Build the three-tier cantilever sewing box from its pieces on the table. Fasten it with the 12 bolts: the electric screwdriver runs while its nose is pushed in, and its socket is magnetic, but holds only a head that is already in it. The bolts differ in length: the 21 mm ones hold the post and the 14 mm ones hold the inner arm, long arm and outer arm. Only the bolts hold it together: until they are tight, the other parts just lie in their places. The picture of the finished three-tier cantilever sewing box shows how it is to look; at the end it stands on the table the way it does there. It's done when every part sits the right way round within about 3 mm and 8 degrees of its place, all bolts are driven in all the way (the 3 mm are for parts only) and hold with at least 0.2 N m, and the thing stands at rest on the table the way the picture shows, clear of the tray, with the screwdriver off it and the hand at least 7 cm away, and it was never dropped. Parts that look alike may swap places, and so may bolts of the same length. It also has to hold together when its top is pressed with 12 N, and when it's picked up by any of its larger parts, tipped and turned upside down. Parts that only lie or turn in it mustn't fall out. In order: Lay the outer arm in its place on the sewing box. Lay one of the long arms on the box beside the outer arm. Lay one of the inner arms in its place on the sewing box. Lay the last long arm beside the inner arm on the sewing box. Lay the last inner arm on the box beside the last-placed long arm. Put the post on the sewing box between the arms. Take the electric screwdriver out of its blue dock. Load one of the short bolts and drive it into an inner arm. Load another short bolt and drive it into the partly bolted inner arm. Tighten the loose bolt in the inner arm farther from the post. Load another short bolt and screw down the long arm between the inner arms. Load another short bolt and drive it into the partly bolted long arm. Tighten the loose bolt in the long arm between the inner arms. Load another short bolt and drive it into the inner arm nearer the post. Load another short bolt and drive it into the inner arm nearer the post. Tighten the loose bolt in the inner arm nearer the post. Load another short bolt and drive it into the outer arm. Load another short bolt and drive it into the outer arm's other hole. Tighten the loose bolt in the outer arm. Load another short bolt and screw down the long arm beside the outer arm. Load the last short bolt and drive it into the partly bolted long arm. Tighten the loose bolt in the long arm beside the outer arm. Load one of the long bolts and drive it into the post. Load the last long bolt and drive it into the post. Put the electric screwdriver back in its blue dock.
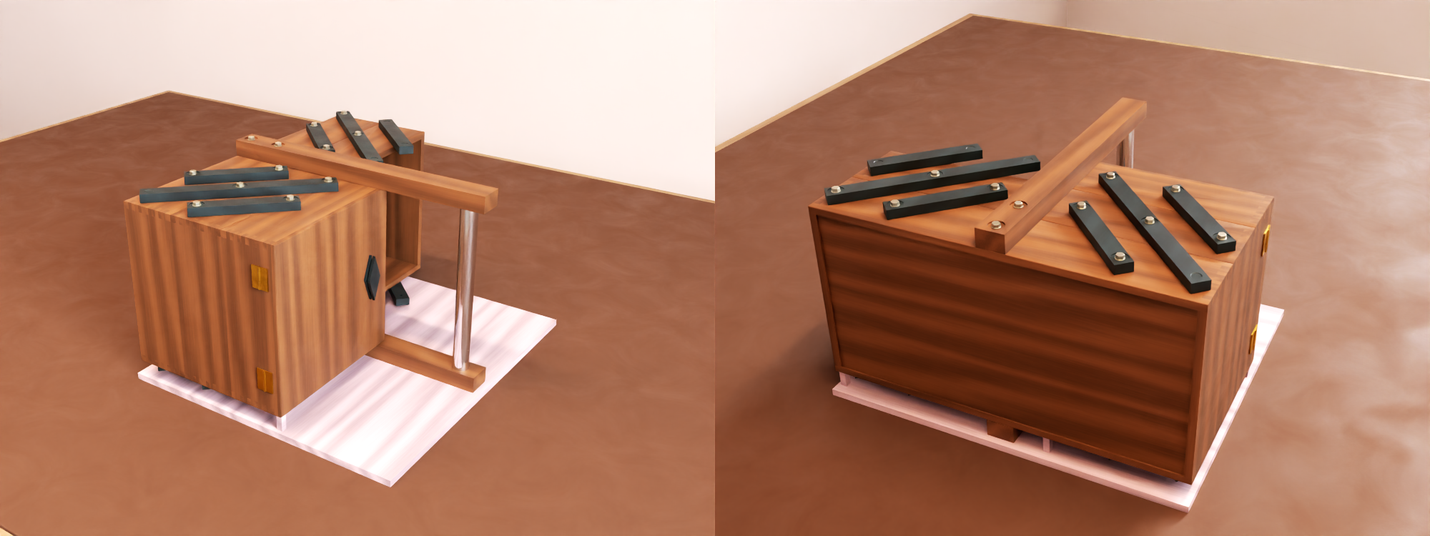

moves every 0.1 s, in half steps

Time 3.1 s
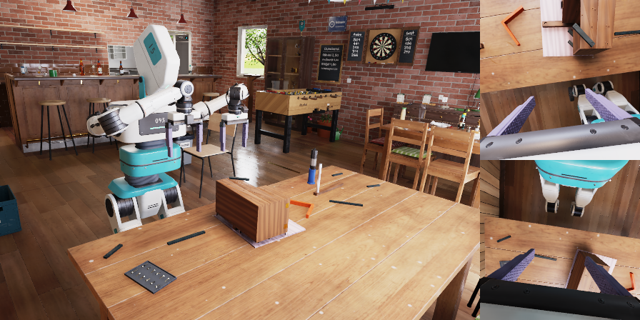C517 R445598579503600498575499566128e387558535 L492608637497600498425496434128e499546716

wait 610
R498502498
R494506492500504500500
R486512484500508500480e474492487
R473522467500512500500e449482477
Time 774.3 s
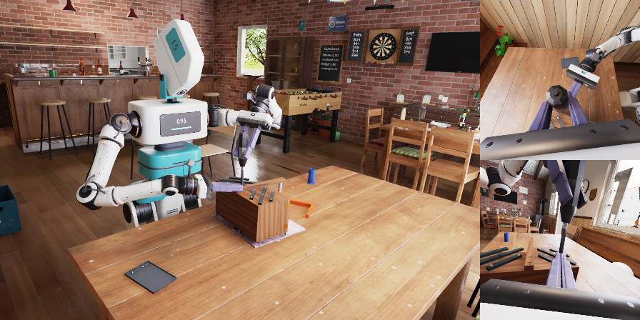C517 R505617537595515526526500404001e366626526 L496586536466583455419498558034e538567632

R500498502500500500511
L500500502
hold
hold
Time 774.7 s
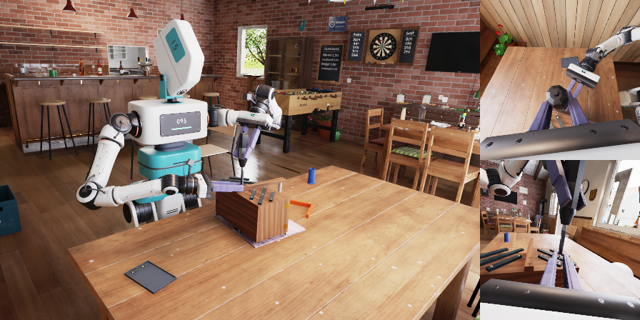C517 R505617538595515526526500404012e366626526 L496586536465583456419497558034e538567632

hold
R498502500
R494502498 L500496500
R484500496
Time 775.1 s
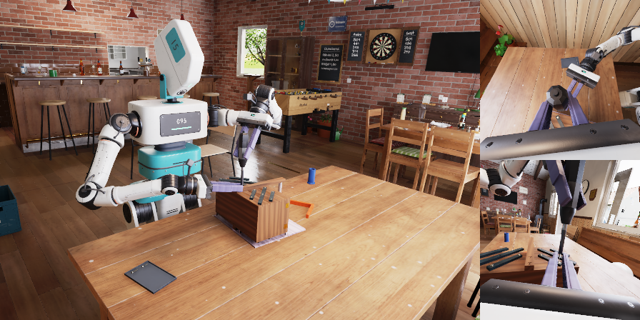C517 R504617537595515526526500404012e365626526 L496586536465583455419497558034e538567632

R468498491502500500500
R454498485504500502503 L500494502
R443502478508502510500 L498490508
R437508472516504516500 L498488518
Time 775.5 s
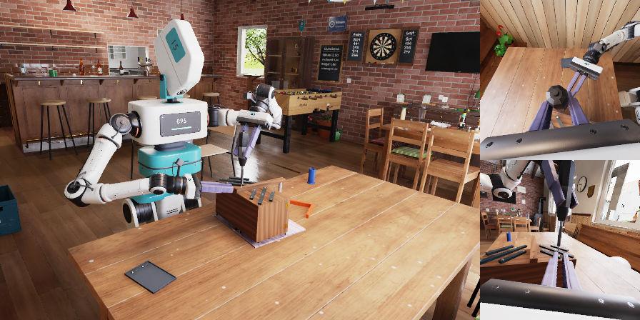C517 R493617533595519526525506403015e356622525 L496585537465583455419497558034e538567632

R439518470525506525500 L497488538
R445526467533508533495 L496492558
R451530465537512539500 L496500576
R453534465537516541500 L494504586
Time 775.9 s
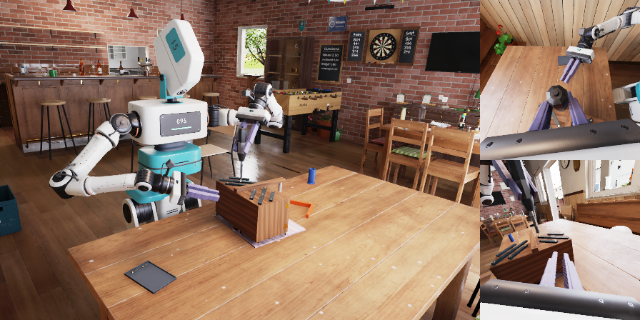C517 R481624526590536525512535407015e346613522 L495584551466582455419498558034e541568642

R451536467537518541504 L494508594
R449538465535520541500 L493508596
R451536463535522541500 L493510596
R451534461533526541500 L494512588
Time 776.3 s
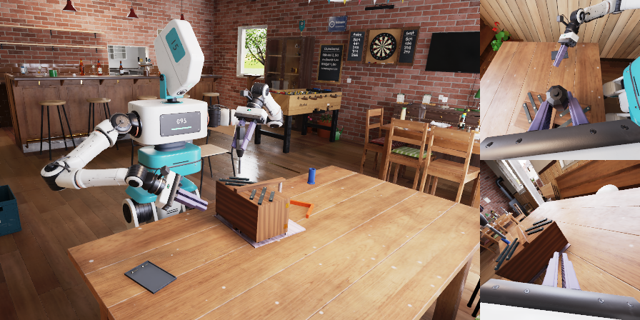C517 R470633518580555524484558421009e341604519 L494587571466582455419498558034e543571661

R449534461533528541500 L494518572
R447534463531530539500 L495522554502500502500
R447534463529532539500 L497524532
R447534461527534539500 L500524516500500500500
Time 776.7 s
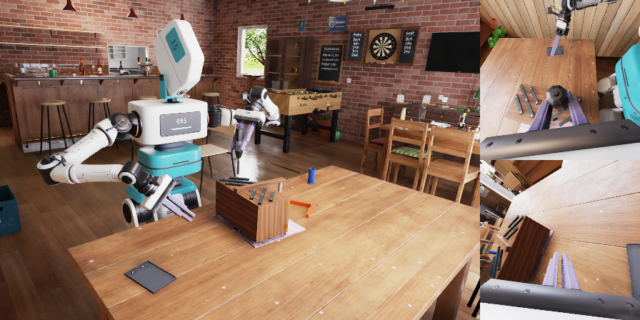C517 R458640510566572522449564443009e339598517 L493592581465582455418497558034e542573675

R447536463525538537500 L500518506
R447536463523540537500 L500510502
R447536463521540537500
R447536463519540537500 L500500500
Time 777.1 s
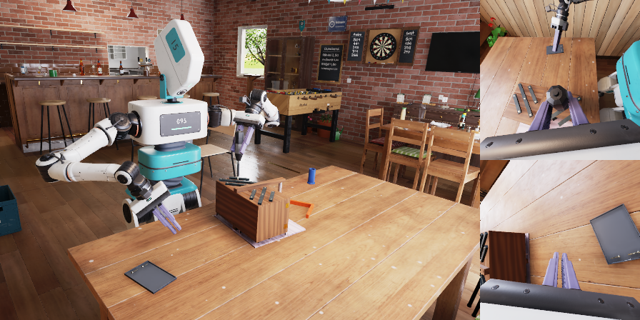C517 R445648502550584518420553474009e339596516 L493594581466582455418498558034e541574677

R445534465515542536500
R443534462513544534500
R445530463511546534500
R445530465509548534500
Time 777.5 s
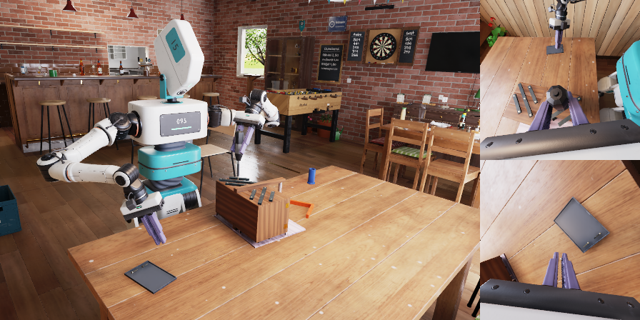C517 R433655495532594513405531508009e341595514 L493594581466582455418498558034e541574677

R447530463505548532500
R449530461503548532500
R449530461501548530500
R451530465499546528500
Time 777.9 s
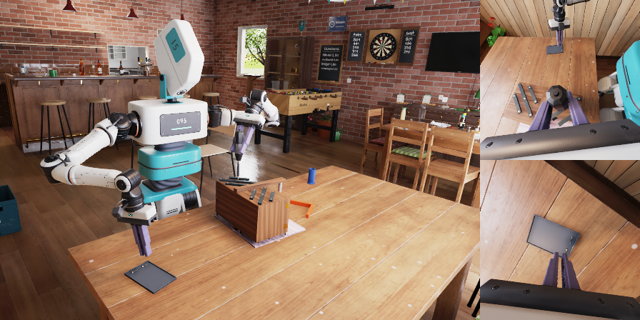C517 R421661487513599507410509543009e345595513 L493594581466582455418498558034e541574677

R457528471497540524500
R467522477498530518500
R480516485498518512500
R490510492498508506500
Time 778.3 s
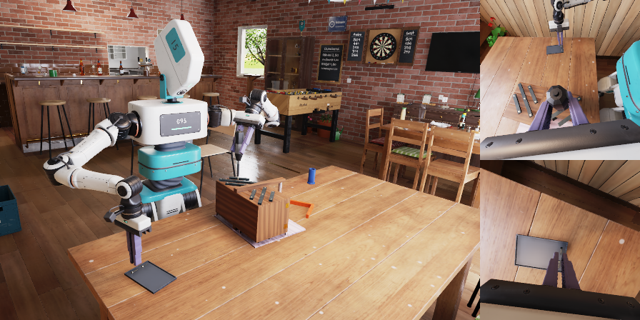C517 R415665483502600504420500560009e347597512 L493594581466582455418498558034e541574677

R496504498
hold
R500500500500500500500
hold
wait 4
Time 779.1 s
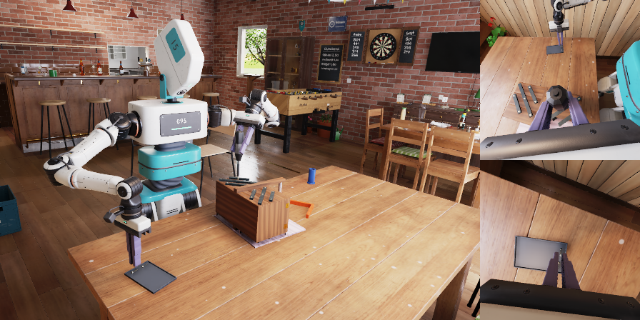C517 R415666483502600503420500560009e347597512 L493594581465582455418498558034e541574677

hold
hold
hold
hold
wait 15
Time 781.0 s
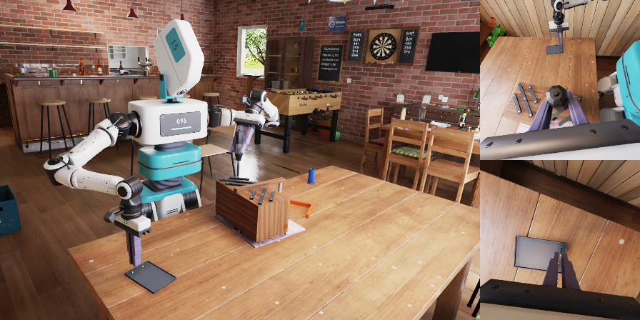C517 R415666483502600503420500560009e347597512 L493594581465582455418498558034e541574677

hold
hold
hold
hold
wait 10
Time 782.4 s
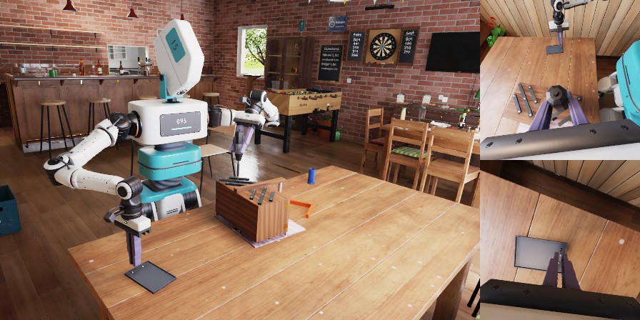C517 R415666483502600503420500560009e347597512 L493594581465582455418498558034e541574677

hold
hold
R500504500502498504500 L500500502
R500512500506496508500 L500502502
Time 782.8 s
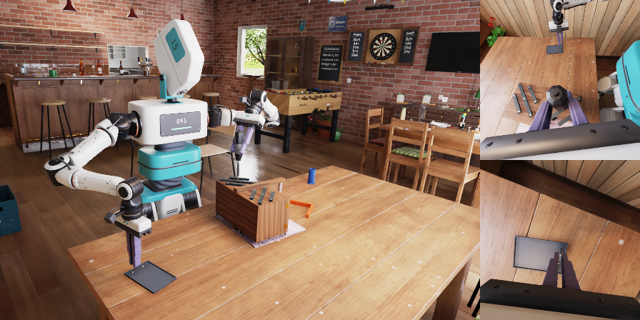C517 R415666483500600505420497559009e348597512 L493594582466582455418498558034e541574677

R500520502508494512500 L500504502
R500526502510494516500 L500506502
R500524502510494512500 L498506502
R498518502506496506503 L500506500
